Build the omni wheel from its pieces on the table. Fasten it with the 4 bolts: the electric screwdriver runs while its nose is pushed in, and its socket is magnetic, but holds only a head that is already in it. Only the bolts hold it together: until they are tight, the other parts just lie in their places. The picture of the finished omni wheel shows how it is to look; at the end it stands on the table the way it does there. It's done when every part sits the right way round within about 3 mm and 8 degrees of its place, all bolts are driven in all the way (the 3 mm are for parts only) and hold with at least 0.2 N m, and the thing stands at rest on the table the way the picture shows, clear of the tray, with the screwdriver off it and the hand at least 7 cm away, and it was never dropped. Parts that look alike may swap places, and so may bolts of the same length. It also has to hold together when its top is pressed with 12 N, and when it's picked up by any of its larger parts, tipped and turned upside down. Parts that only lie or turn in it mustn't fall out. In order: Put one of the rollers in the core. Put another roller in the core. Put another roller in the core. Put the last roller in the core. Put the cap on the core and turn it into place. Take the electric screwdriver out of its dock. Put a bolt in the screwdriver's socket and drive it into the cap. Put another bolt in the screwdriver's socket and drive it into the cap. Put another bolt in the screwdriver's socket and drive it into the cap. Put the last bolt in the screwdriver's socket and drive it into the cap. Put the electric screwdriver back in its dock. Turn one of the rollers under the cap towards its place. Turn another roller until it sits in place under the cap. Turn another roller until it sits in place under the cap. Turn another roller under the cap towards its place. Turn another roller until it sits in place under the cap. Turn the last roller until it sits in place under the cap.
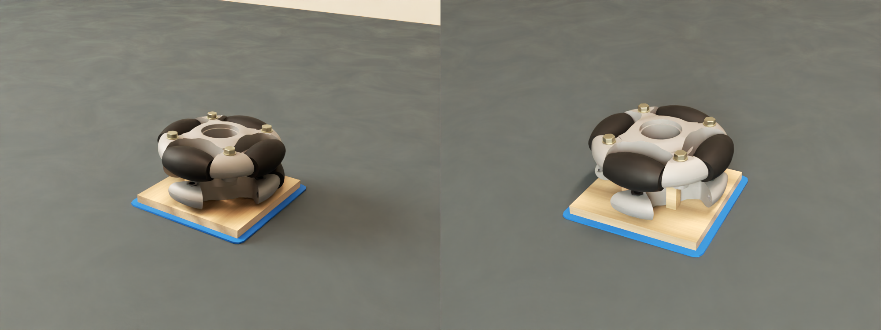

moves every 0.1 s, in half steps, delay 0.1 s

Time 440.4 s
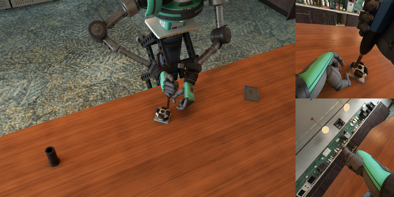C545 R542709479589494456455489411000t565595580i522546578m505544576r489541574l471552577e440684549 L537753488435571473462499592013t518473606i518433608m506456574r490460566l479461560e608715594

hold
hold
hold
hold
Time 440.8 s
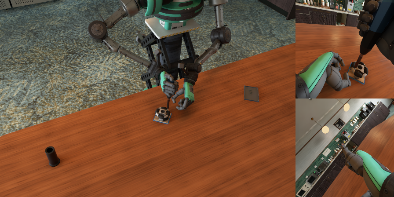C545 R542709479589494456455489411000t565595580i522546578m505544576r489541574l471552577e440684549 L537753488435571473462499592013t518473606i518433608m506456574r490460566l479461560e608715594

hold
hold
hold
hold
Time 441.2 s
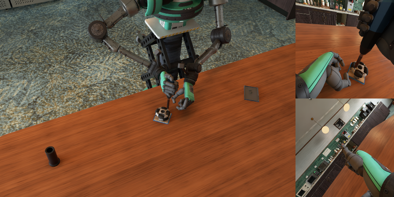C545 R542709479589494456455489411000t565595580i522546578m505544576r489541574l471552577e440684549 L537753488435571473462499592013t518473606i518433608m506456574r490460566l479461560e608715594

hold
hold
hold
hold
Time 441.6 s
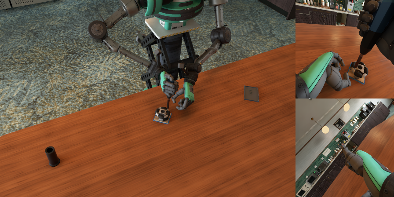C545 R542709479589494456455489411000t565595580i522546578m505544576r489541574l471552577e440684549 L537753488435571473462499592013t518473606i518433608m506456574r490460566l479461560e608715594

hold
hold
hold
hold
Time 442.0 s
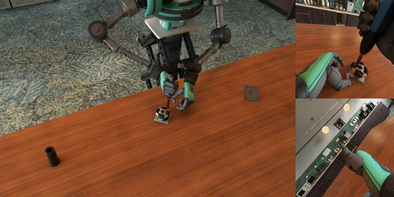C545 R542709479589494456455489411000t565595580i522546578m505544576r489541574l471552577e440684549 L537753488435571473462499592013t518473606i518433608m506456574r490460566l479461560e608715594

hold
hold
hold
hold
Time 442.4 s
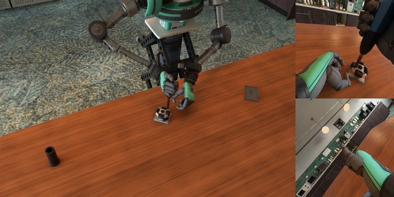C545 R542709479589494456455489411000t565595580i522546578m505544576r489541574l471552577e440684549 L537753488435571473462499592013t518473606i518433608m506456574r490460566l479461560e608715594

hold
hold
hold
hold
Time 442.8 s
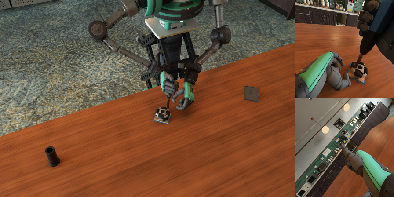C545 R542709479589494456455489411000t565595580i522546578m505544576r489541574l471552577e440684549 L537753488435571473462499592013t518473606i518433608m506456574r490460566l479461560e608715594

hold
hold
hold
hold
